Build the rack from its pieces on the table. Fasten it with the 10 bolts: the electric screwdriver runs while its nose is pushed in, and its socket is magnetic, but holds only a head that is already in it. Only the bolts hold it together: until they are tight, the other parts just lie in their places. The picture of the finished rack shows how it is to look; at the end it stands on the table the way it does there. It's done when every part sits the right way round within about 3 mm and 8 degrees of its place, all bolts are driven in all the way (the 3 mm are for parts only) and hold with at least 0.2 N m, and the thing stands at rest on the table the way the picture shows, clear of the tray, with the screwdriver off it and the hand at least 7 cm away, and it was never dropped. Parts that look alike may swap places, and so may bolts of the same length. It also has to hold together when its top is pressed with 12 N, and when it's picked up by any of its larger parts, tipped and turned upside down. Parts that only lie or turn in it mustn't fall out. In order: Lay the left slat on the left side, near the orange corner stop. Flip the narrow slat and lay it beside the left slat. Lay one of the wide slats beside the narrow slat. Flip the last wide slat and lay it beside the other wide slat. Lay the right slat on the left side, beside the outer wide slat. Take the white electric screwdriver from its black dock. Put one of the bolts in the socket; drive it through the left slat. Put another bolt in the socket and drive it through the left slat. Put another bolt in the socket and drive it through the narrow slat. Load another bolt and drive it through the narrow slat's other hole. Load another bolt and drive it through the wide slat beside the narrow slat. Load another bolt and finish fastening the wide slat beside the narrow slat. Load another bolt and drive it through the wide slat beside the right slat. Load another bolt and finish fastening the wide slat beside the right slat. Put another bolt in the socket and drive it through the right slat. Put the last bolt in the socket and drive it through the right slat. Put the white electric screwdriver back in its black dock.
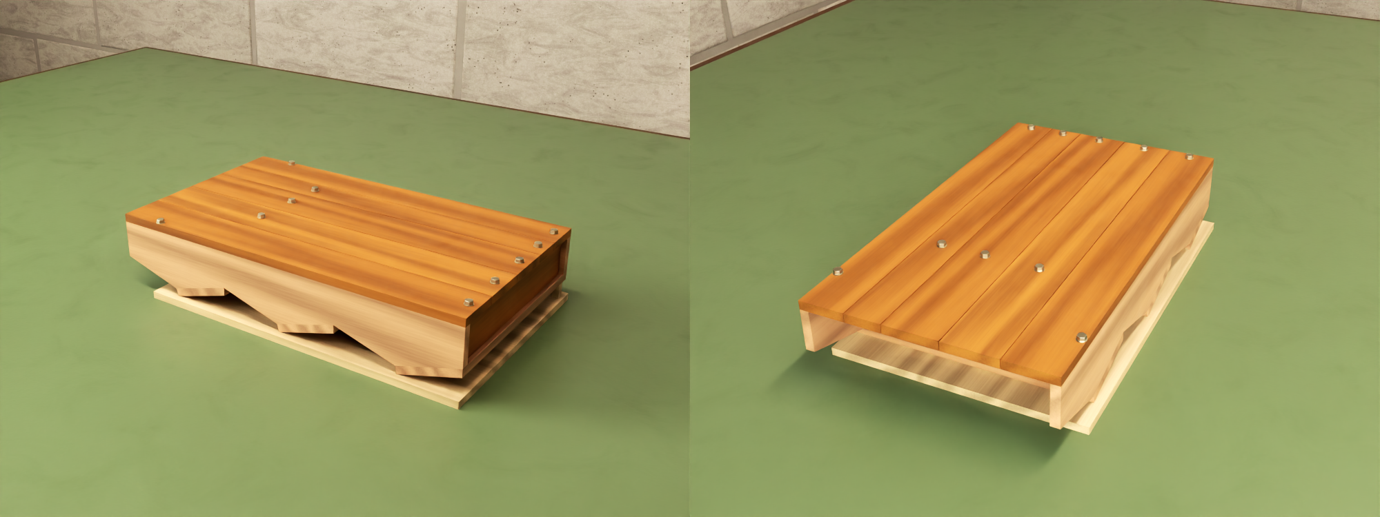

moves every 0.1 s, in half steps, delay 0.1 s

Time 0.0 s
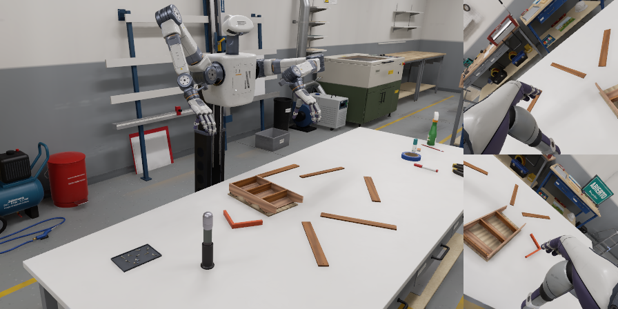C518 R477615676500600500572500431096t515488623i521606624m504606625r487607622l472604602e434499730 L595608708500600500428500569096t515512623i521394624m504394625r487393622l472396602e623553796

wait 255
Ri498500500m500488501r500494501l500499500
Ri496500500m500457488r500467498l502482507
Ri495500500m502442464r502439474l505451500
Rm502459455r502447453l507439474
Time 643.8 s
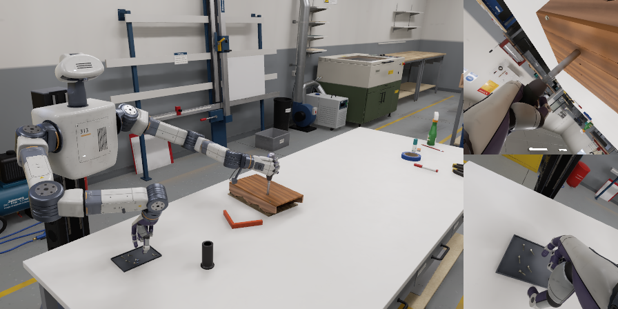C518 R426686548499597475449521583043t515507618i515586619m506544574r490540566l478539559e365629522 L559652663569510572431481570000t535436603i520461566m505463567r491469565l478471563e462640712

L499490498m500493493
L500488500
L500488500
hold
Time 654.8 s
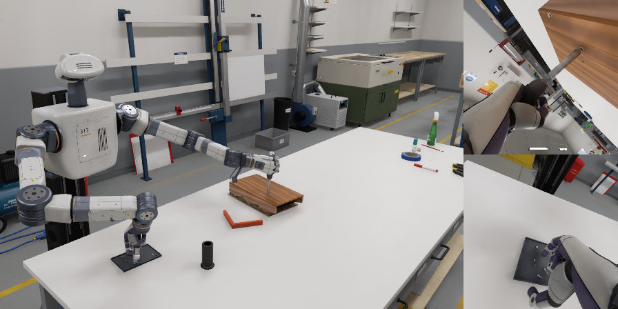C518 R419692542497597475456521587043t515507618i515586619m506544574r490540566l478539559e357631518 L559651663569509572431480569000t535436603i520461566m505463567r491469565l478471563e462640712

R498510507
R498504513
R496500516
R499500517 Lr498490490
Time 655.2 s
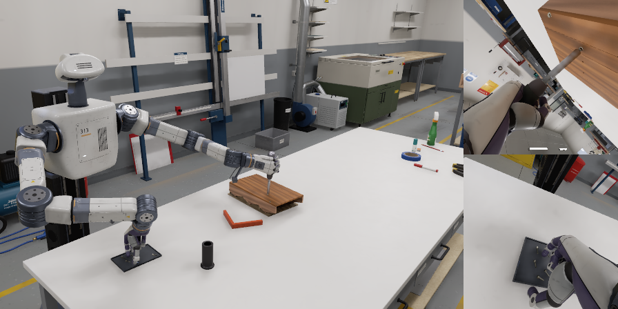C518 R419693543497597475456521587043t515507618i515586619m506544574r490540566l478539559e357632519 L559651663569509572431480569000t535436603i520461566m505463567r491469565l478470563e462640712

R501500518 Lm500492493
R504500520
R506500519
R507500517e511496503
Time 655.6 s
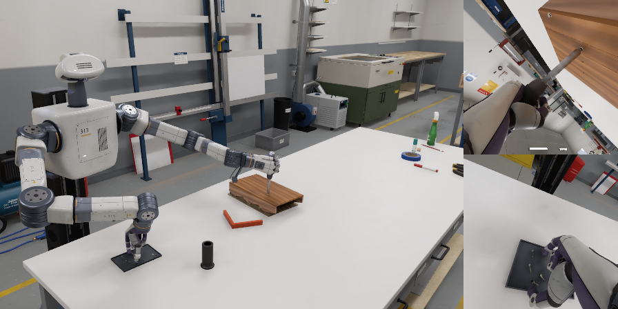C518 R419693547497597475456521587043t515507618i515586619m506544574r490540566l478539559e358633519 L559651663569509572431480569000t535436603i520461566m505463567r491469565l478470563e462640712

R510500514
R514500511
R515502508
R516500506
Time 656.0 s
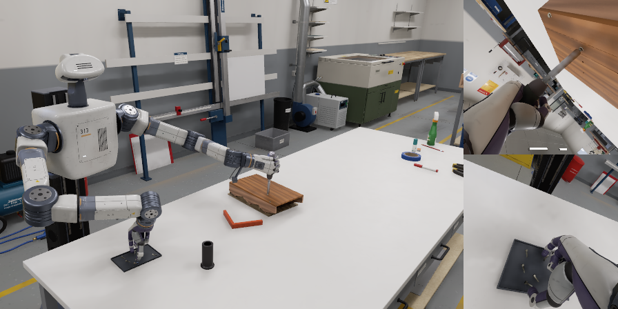C518 R421693550496597475456521587043t515507618i515586619m506544574r490540566l478539559e360632520 L559651663569509572431480569000t535436603i520461566m505463567r491469565l478470563e462640712

R518500503
R517500501i500501500 Lr499490490
R518500499
R517500495
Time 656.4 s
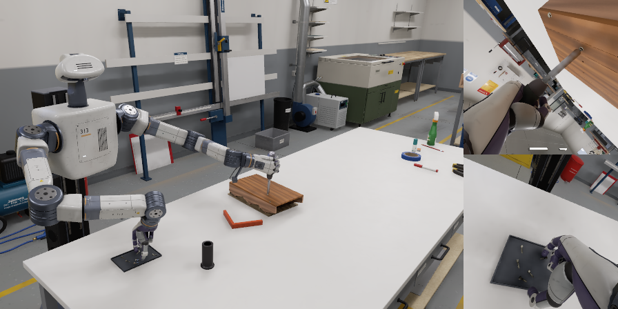C518 R425693550496597475456521587043t515507618i515586619m506544574r490540566l478539559e364633522 L559651663569509572431480569000t535436603i520461566m505463567r491469565l478471563e462640712

R517500493
R515498494i499500501
R511496495
R506490498
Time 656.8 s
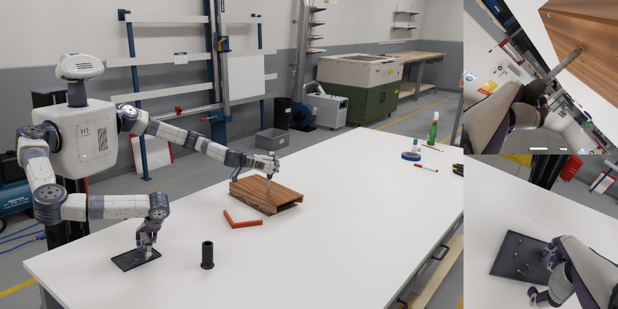C518 R428693549496597475456521587043t515507618i515586619m506544574r490540566l478539559e366632523 L559651663569509572431480569000t535436603i520461566m505463567r491469565l478471563e462640712

R501482502
R499476504502502499500t501506494i502490488
R498476507504502501500t502512488i502488488
R498482509509502504500t502511490i502491491
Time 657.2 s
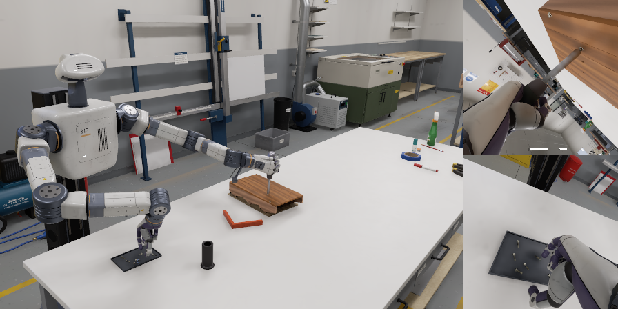C518 R428690550497597476457520588035t515512615i516578613m506544574r490540566l478539559e367631523 L559651663569509572431480569000t535436603i520461566m505463567r491469565l478471563e462640712

R497492511514500504500t501509494i501492498
R498500513516500504500t501509498i501488499 Li500495491l500488484
R498504513516502504500t501509500i501488500
R498502513516502504500t501507500i501495500
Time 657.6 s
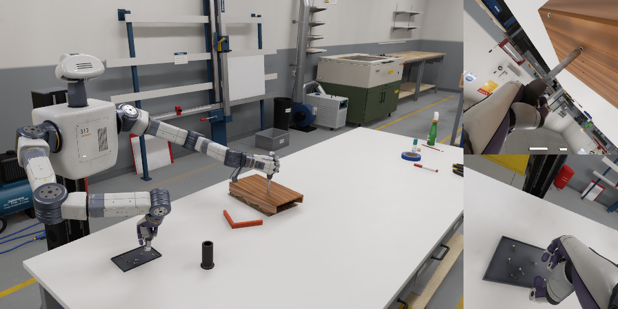C518 R428688552494599484457511589015t517525606i517566608m506544574r490540566l478539559e367632523 L559651663569509572431480569000t535436603i520461566m505463567r491469565l479470563e462640712

R498502513518502503500t501505500i501495500
R498502515518502503500t500506500
R498506513516502504500t499499499i500497499
R497508511513500502500t500504497i501491496m500500498r500500498l501500498
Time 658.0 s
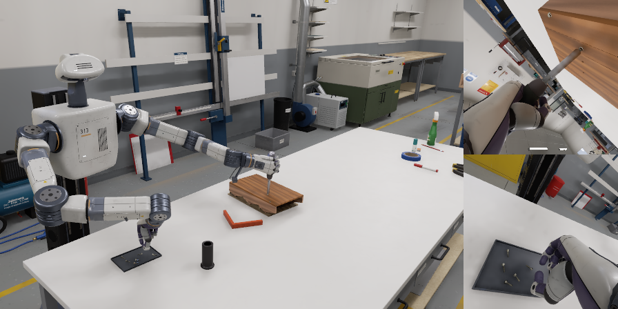C518 R427689555491600496458500591004t518533607i519559608m506544574r490540566l478539559e367634524 L559651663569509572431480569000t535436603i520461566m505463567r491469565l479470563e462640712

R498512507509500502500t502512493i503485492m500500497r500500497 Ll499489484
R499516504t503518490i504483489m500500497r500500497l501500497
R501516502t500497503i499508504m500500502r500500502l500500502
R500512500t499497502m500500502r500500502l500500502
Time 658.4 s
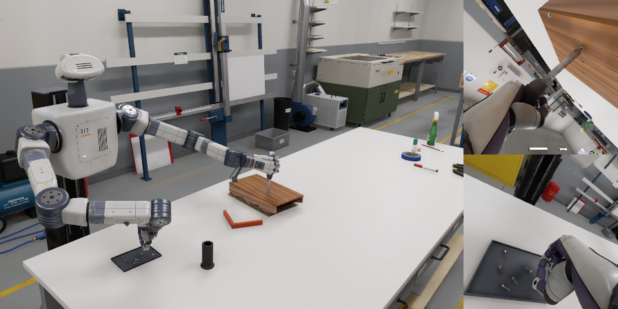C518 R427691557490600501458495591000t518539603i520550604m506544571r490540563l479539557e367636525 L559651663569509572431480569000t535436603i520461566m505463567r491469565l479470563e462640712

Rt499496503m500500502 Ll499489485
Ri499503501r500500501l500500501
R498500501
hold
hold
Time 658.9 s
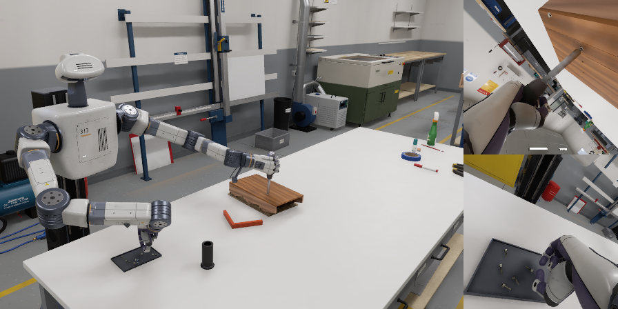C518 R427693557490600501458495591001t518535606i518559608m507544574r490540566l479539560e367637526 L559651663569509572431480569000t535436603i520461566m505463567r491469565l479470563e462640712

hold
hold
hold
Lr498490489
hold
hold
hold
Li500494492
hold
Lr499490490
hold
hold
hold
hold
hold
Ll499489485
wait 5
Li501494491
hold
hold
hold
R499500498500502500500
R497504497500504500500
R494508495500506500500
R493510498500506500500e490498495
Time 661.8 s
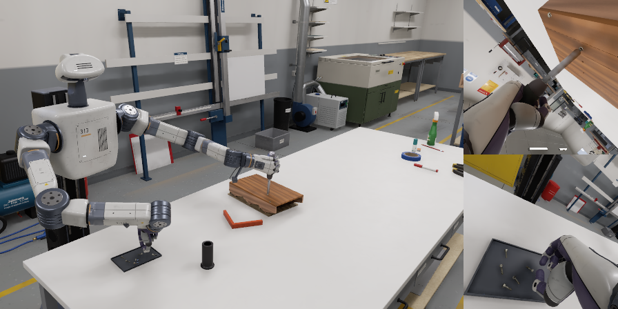C518 R427693557490600501459495591001t518535606i518559608m507544574r490540566l479539560e367637526 L559651663569509572431480569000t535436603i520461566m505463567r491469564l478470563e462640712

R493510498500506500500
R491510498500506500500
R491510496500506500500
R491510496500506500500
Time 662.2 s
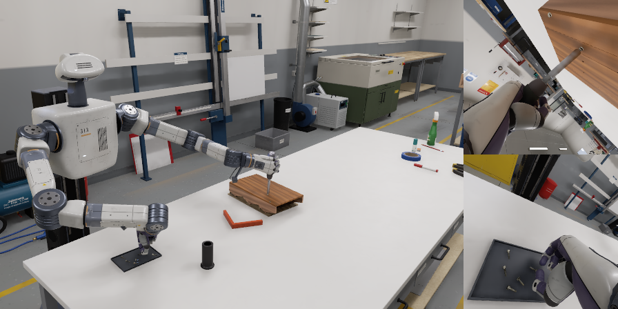C518 R426695556490599501463495593001t518535606i518559608m507544574r490540566l479539560e365637525 L559651663569509572431480569000t535436603i520461566m505463567r491469564l478470563e462640712

R493510496500506500500
R495512497500506500500 Li500494492l499489484
R497510497
R498508499500502500500
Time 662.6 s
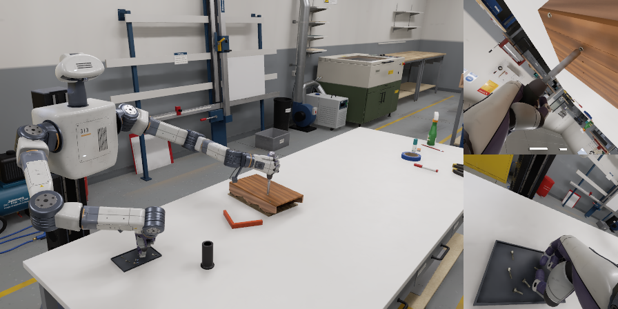C518 R424697556490599502467495594001t518535606i518559608m507544574r490540566l479539560e362639524 L559651663569509572431480569000t535436603i520461566m505463567r491469564l478471563e462640712

R498508499 Lr498490491
R498508501
R498508501
R500500500
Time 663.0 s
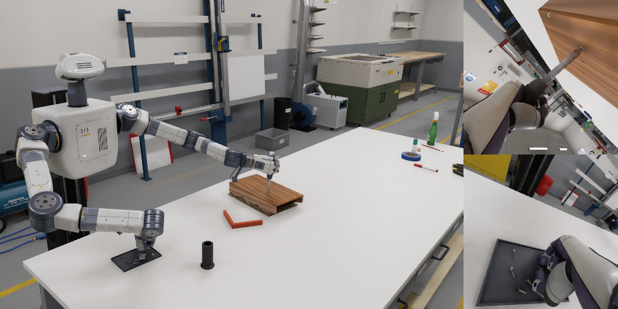C518 R424699555490599502468495595001t518535606i518559608m507544574r490540566l479539560e362639524 L559651663569509572431480569000t535436603i520461566m505463567r491469565l478470563e462640712

Rt500500501
hold
Lr499490490
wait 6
Ri500499500
R499502502t500503499i500497499m500500499r500501498l500500498
R499504502t501506497i501495497m500500497r500500497l500500497
Ri501495497m500500497r500500497l501500497
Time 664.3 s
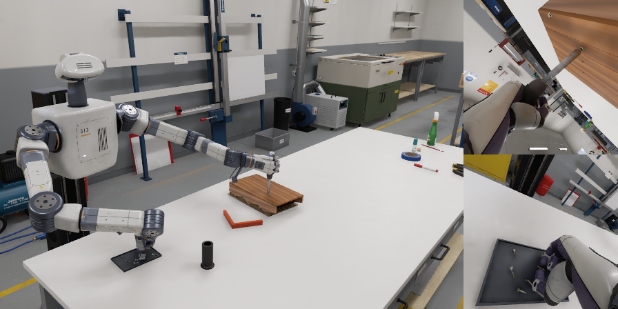C518 R424699555490599502468495594000t518537606i519557607m507544573r490540565l479539559e362639524 L559651663569509572431480569000t535436603i520461566m505463567r491469565l478471563e462640712

Rt500504498m500500497r500500497l501500497
R499502498i500498500m500500497r500500497
R499504498i500497500m500500497r500500497l500500498
R500506500t500502500m500500497r500500497l500500498
